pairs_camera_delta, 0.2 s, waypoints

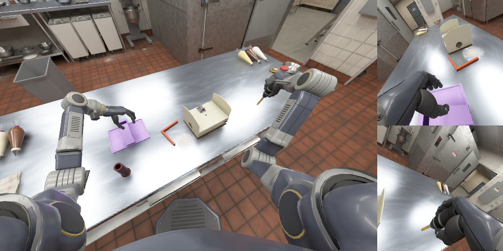R 380 -162 598, 5 33 94, 17 -93 32, 26, tips 8 28 123, 25 67 125, 5 70 125, -10 43 56, -22 42 51. L -335 -6 687, 13 68 72, -72 56 -41, 48, tips 15 -21 126, 21 -81 127, 4 -87 126, -12 -90 122, -28 -92 108. Base. Camera 674, 0 -59 -80

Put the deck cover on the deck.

R: position x=+0 y=+0 z=-1 rotation rx=+0.0 ry=+0.0 rz=+0.0 grip=-15 thumb thumb_x=+6 thumb_y=+28 thumb_z=-10 index index_x=-3 index_y=-13 index_z=-4 middle middle_x=+1 middle_y=-16 middle_z=-7 ring ring_x=+0 ring_y=-1 ring_z=+1 little little_x=+0 little_y=+0 little_z=+0 | L: position x=-25 y=+6 z=+4 rotation rx=+5.9 ry=+3.1 rz=+12.0 grip=+29 thumb thumb_x=-1 thumb_y=+20 thumb_z=-1 index index_x=+0 index_y=-13 index_z=-2 middle middle_x=+0 middle_y=-7 middle_z=+0 ring ring_x=+0 ring_y=-3 ring_z=-1 little little_x=+0 little_y=-1 little_z=+0 | base forward=+0 left=+0 turn_left=+0.0
